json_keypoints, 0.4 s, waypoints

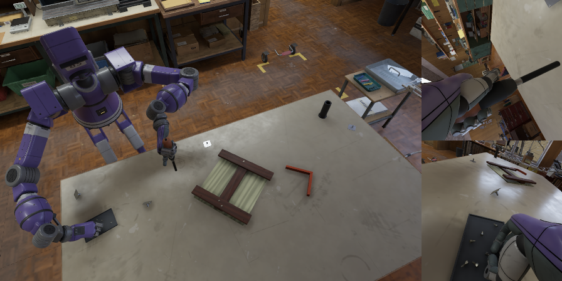R 514 -303 3, -21 8 -98, 39 92 0, 0, tips 17 37 105, 19 57 107, 7 43 72, -10 40 63. L 625 152 311, 86 39 -34, -38 92 10, 0, tips 66 -96 78, 21 -30 73, 5 -26 65, -11 -25 60. Base. Camera 1162 -44 1119, -51 33 -79, 60 80 -5
{"right": {"points": [538.8, -313.0, 120.0, 510.3, -312.3, 3.0, 518.0, -293.9, 2.9], "thumb": [17.3, 37.4, 105.2], "index": [18.5, 57.3, 106.9], "middle": [6.6, 43.4, 71.5], "ring": [-9.9, 39.9, 63.3]}, "left": {"points": [522.3, 104.8, 351.8, 621.2, 160.9, 312.4, 628.8, 142.5, 310.3], "thumb": [65.6, -95.8, 78.2], "index": [21.3, -29.7, 72.8], "middle": [5.0, -25.6, 65.2], "ring": [-10.9, -24.6, 59.7]}, "base": [0.0, 0.0, 0.000]}

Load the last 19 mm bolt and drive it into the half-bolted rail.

{"right": {"points": [538.6, -312.6, 116.2, 509.9, -312.3, -0.7, 518.0, -293.2, -0.8], "thumb": [17.0, 35.5, 106.0], "index": [18.0, 58.5, 107.4], "middle": [6.6, 43.4, 73.5], "ring": [-9.9, 40.1, 65.8]}, "left": {"points": [522.2, 104.7, 352.8, 621.0, 160.7, 312.8, 628.6, 142.3, 310.8], "thumb": [64.5, -95.6, 79.4], "index": [21.3, -29.6, 68.8], "middle": [5.2, -29.0, 61.5], "ring": [-11.0, -27.8, 55.0]}}
